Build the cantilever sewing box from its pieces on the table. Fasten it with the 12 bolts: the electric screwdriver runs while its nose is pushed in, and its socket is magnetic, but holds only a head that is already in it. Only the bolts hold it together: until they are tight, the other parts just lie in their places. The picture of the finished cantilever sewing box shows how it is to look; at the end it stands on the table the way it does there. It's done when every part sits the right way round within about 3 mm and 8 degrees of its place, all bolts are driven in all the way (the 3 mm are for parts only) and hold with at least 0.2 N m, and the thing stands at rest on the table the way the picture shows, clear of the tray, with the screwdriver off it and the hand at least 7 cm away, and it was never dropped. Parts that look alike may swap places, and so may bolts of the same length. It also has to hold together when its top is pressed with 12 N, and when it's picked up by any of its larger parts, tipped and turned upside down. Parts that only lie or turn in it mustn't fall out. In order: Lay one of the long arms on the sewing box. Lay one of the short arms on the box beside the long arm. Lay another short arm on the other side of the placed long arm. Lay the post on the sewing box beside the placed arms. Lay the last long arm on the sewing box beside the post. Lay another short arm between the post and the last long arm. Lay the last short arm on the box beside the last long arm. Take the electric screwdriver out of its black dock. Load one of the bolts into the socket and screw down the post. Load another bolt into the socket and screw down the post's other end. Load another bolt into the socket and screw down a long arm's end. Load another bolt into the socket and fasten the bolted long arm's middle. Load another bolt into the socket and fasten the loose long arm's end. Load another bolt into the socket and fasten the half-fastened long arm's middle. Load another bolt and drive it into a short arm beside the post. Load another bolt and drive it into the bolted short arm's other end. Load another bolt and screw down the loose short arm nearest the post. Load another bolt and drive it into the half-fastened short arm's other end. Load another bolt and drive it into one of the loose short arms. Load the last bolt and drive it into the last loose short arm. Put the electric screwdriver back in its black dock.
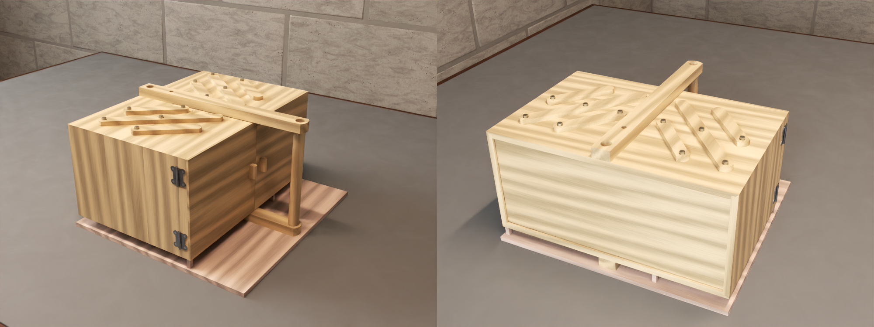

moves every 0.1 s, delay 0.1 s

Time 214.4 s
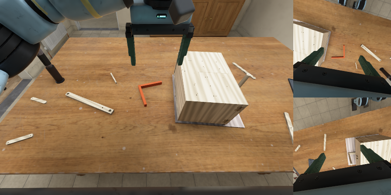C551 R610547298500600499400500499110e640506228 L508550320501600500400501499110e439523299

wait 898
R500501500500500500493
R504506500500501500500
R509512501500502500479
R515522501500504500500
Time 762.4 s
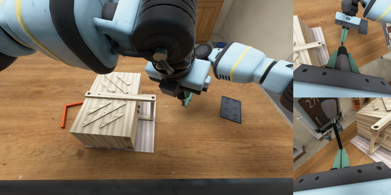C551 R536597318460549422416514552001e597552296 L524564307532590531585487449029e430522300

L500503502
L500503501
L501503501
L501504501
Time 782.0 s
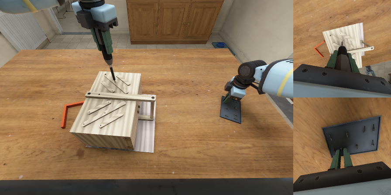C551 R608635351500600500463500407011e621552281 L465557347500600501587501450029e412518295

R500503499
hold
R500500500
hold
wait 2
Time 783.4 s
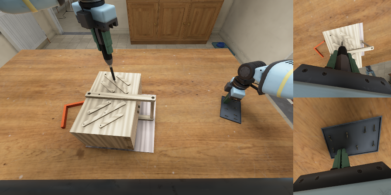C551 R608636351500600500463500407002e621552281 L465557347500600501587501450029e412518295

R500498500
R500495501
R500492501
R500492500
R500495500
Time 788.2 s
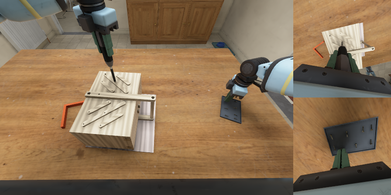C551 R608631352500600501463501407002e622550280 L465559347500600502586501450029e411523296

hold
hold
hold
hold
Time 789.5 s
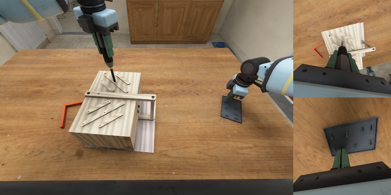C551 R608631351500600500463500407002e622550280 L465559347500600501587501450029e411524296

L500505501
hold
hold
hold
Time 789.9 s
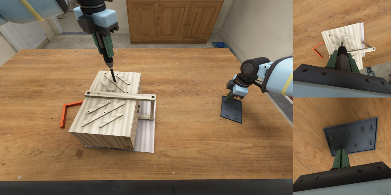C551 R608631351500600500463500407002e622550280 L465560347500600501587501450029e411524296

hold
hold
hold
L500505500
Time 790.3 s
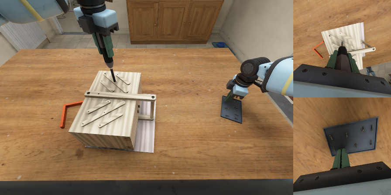C551 R608631351500600500463500407002e622550280 L465560347500600501587501450029e411524296

hold
hold
hold
hold
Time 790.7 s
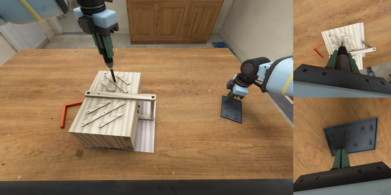C551 R608631351500600500463500407002e622550280 L465560347500600501587501450029e411524296

L500505501
hold
hold
hold
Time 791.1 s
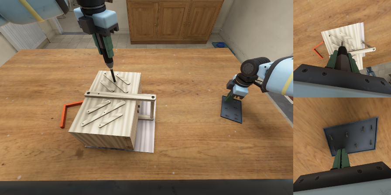C551 R608631351500600500463500407002e622550280 L465560347500600501587501450029e411524296

hold
L500505500
hold
hold
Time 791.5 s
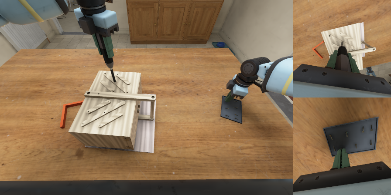C551 R608631351500600500463500407002e622550280 L465560347500600501587501450029e411524296

hold
L500505501
hold
hold
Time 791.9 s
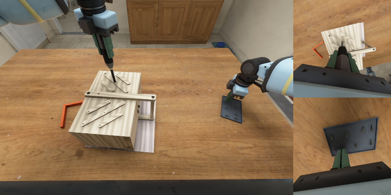C551 R608631351500600500463500407002e622550280 L465560347500600501587501450029e411524296

hold
hold
L500505500
hold
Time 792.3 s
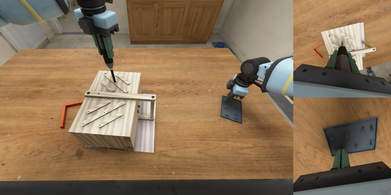C551 R608631351500600500463500407002e622550280 L465561347500600501587501451029e411524296

hold
hold
hold
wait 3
Le503526506
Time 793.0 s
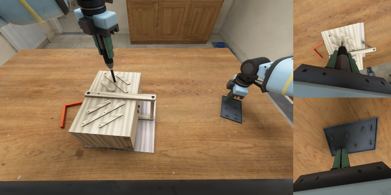C551 R608631351500600500463500407002e622550280 L465561347500600501587501450029e411524296

hold
L499505501
hold
hold
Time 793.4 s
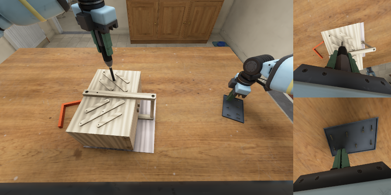C551 R608628350500600500463500407002e623548278 L465558346500600501587501450029e412527297

hold
hold
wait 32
R500498501
R500494501
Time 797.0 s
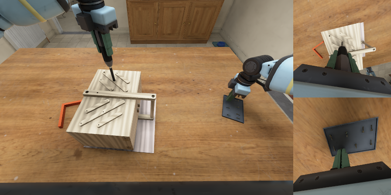C551 R608628350500600500463500407002e623548279 L465558346500600501587501450029e412527297

R498489500499501499500
R494486498497504499500
R489485495495507498500
R484487492492511496500
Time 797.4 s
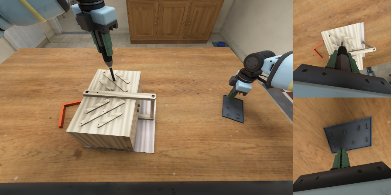C551 R607623349501600497459498409002e623547279 L465558346500600501587501450029e412527297

R481490490490513496500
R479492489490514496500
R479492489490515495500
R478493489489515495500
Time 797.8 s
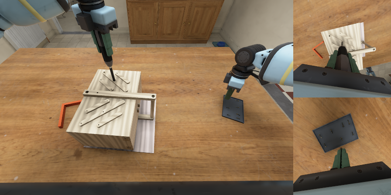C551 R598618345506598483442490419002e619544282 L465558346500600501587501450029e412527297

R477493490489515496500e483496514
R477492490490515496500
R478490489490514495500 L500503501
R478490489489514495500 L499499500e499494499
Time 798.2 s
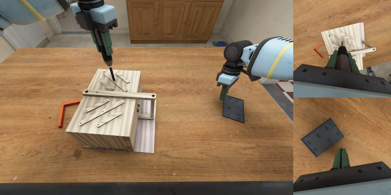C551 R589614340507594467424484437002e613542288 L465557345500600501587501450029e412527297

R478491488489515496500 L499491500e499487497
R478491488490515496500 L499481499e501480496
R478492488490515496500e488504508 L503475496501500500500e502476495
R476492488490515496500 L511475491502500498500e501475494
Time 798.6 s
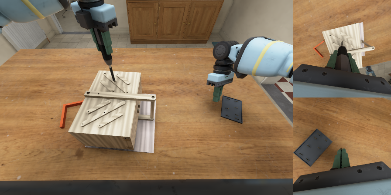C551 R579613336504588452411481458002e606545293 L465556346500600501587501450029e412527297

R477494487489514495500 L520484483503500497500e499481493
R476486491490514496500 L531485476506500494500
R477493487489515495500 L535498469505500494500e496495496
R477489490490515496500 L538496468506500493500
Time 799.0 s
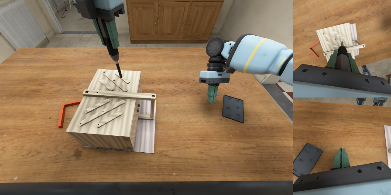C551 R569606330498579438403483481002e601544295 L475547337506600507587498450029e412515293

R477491489490515496500e491500504 L539499467506500492500
R476491489490515496500 L539500467506500492500
R476490490490515495500 L538500467506500492500
R476491489489515495500 L539501467506500492500
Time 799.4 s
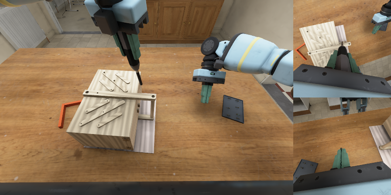C551 R559602325488569429401489505002e598545296 L492547323516597516586494450029e412514293

R476490489490515496500 L539500467506500493500
R476490490490515496500 L539500466506500493500
R477490490490515496500 L537501468506500493500
R476491490490515496500 L534504474506500493500
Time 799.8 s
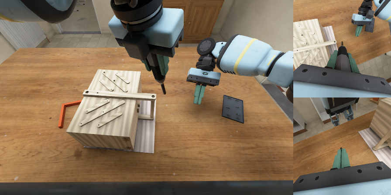C551 R549598321476559423404499528002e596546297 L509548309526593525586490449029e418512294

R477491491490514496500e502499499 L528507482504500495500e518495502
R478490492490514496500 L520512492502500497500
R481491493492512497500 L512513499
R486495495494509498500 L506511502
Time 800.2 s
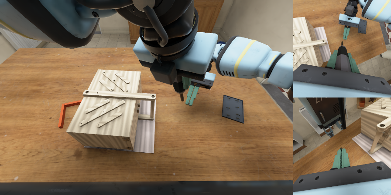C551 R540594318465551421411509545002e597546296 L519551303532590530585487449029e426510295

R492497498496505498500 L503506503
R497499499
hold
L500499500501500500500
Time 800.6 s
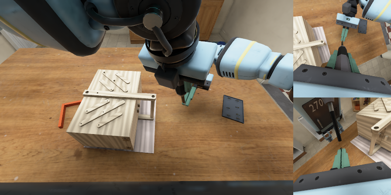C551 R536593316460547421416514552002e598547296 L521555304532590530585487449029e427512296

hold
hold
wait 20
L500500500
L502503500
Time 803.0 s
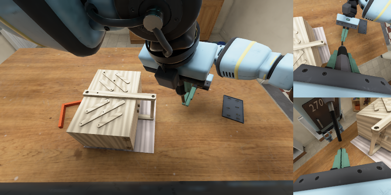C551 R536593316460547421416514552002e598547296 L521555304532590531585488449029e428512296

L504506501
L504506502
L503505501
L502504501
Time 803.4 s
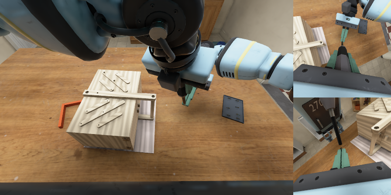C551 R536593316460547421416514552002e598547296 L522557305532590531585488449029e429513296

R500499500
L500500500
hold
L500499500
hold
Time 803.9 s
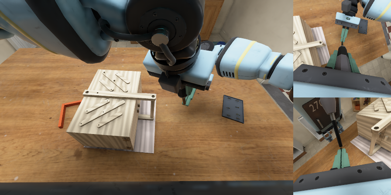C551 R536593316460547422416514552002e598547296 L523558305532590531585488449029e429514297

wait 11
L501500500
L502501501
L502502501
L501503501
L501503501
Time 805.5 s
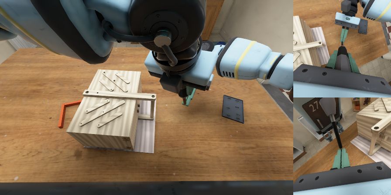C551 R536593316460547421416514552002e598547296 L523559305532590531585488449029e430514297

L501503501
L501503501
L501503501
L501503501
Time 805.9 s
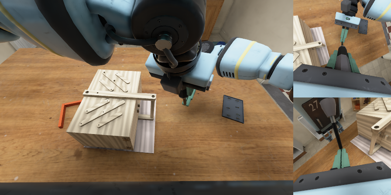C551 R536593316460548422416514552002e598547296 L524560305532590531585488449029e430515297

L501503501
L501503502
L501504502
L501504501500500499500
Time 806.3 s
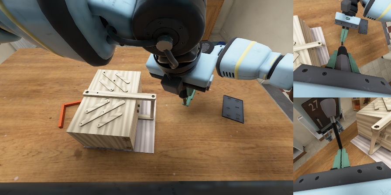C551 R536593316460548422416514552002e598547296 L524560306532590530585488449029e430515297

hold
L501503501
hold
L501503501
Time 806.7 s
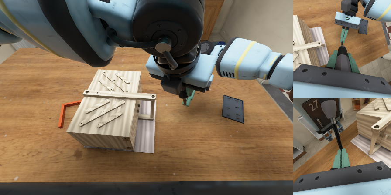C551 R536593316460548422416514552002e598547296 L524561306532590530585487449029e430515297

L501504501
hold
L501503501
L501501501
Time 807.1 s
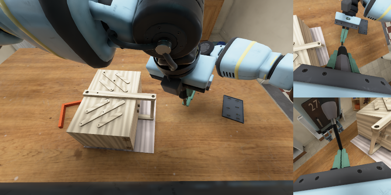C551 R536593316460548422416514552001e598547296 L524561306532590531585487449029e430516298

L500499500
L499498499
hold
hold
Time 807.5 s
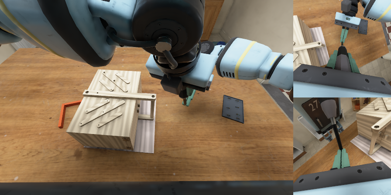C551 R536593316460548422416514552002e598547296 L524561306532590531585487449029e430515297

hold
hold
Le507540511
Re500499500
hold
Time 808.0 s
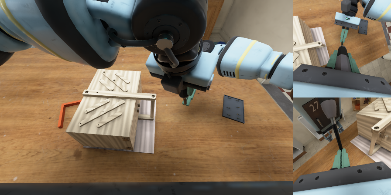C551 R536592316460548422415514551002e598545296 L524559305532590531585487449029e431519299

hold
hold
hold
hold
hold
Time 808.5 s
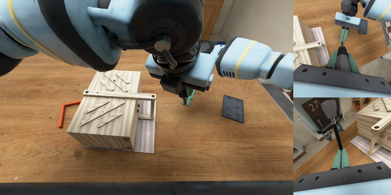C551 R536593316460548422416514552002e598546296 L524560306532590531585487449029e431524300

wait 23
R499499499500500501516
hold
hold
hold
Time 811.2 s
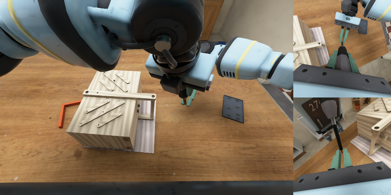C551 R536593316460548422415513552017e598546296 L524561306532590530585487448029e431524300

hold
R500501500
L500498499
R500500501 L499496499
R501499503 L498492498
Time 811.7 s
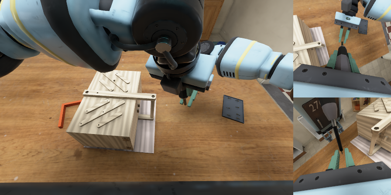C551 R536593316460547422415513552018e598546296 L524561306532590530585487449029e431524300

R503497505 L496488496
R505495507 L494485495
R506493510 L491483494
R508494512501499500500 L486484494499500501500
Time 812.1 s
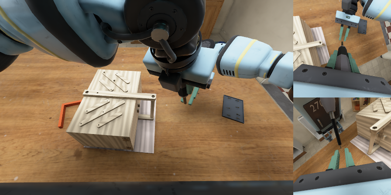C551 R537591318460547422416513552018e597546296 L522556304532590530585487448029e430522299

R512497511503496501500 L478486495498500503500
R516501509505493502503 L469488496497500504500
R520505506507490503500 L459491496495500505500
R523508505509487504494 L452493496494500506500
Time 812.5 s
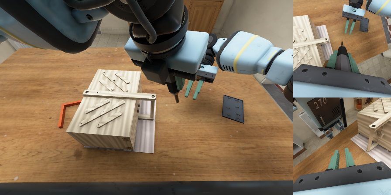C551 R542590323463550422413510548021e594546297 L513551302529592528585489449029e424519298

R525510505510485504500e500496500 L449494496494500507500
R525511504510485504500 L450493495494500507500
R525510505510485504500 L450492495494500507500
R525510505510485504500 L450492495494500507500e465498483
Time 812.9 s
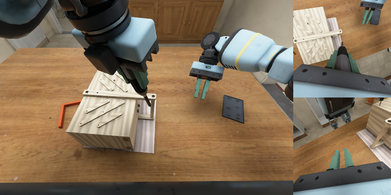C551 R551593325474558422405500532015e595545297 L495548300521595520586491450029e409519293

R525509505510485504500e508495497 L449493495494500507500e463491478
R525509504511485505497 L448492495494500507500e463489474
R524508505511486505500 L448491496494500507500e465487472
R525512504510486504500 L449494497493500507500e468489471
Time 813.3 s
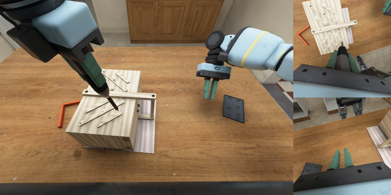C551 R563597327487569429401489507012e598542296 L471544297511599511587496450029e393516284

R525510506510485504500 L453496497494500506500e471489470
R525511506510485504500 L460501497495500505500
R524509506511486504500 L473506497497500504500e485503485
R524510506511486505503 L485511499
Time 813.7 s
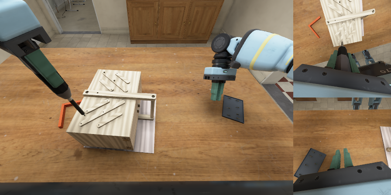C551 R574603329497579438403483483012e604542293 L451543296502600502587499450029e381514273

R525510506510485505500 L494511499499500501500
R524509507510485504495 L498508500
R523510506510486504500 L500504500
R524510506511486504500
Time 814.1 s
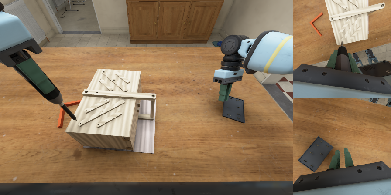C551 R584606332503587451411481460011e611541289 L446547295500600500587500450029e378516270

R525509506511485504500e518497486
R524509506510485505500
R523508506510486505500
R523509506510486504500
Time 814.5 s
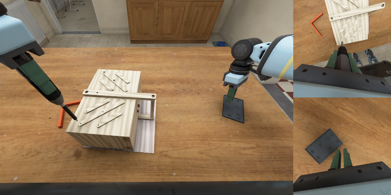C551 R594610335506594466423483438009e619541283 L447548295500600500587500450029e378516270

R523508507511485504500
R523509507511485505500
R522509506510486505500
R521510506510486504500
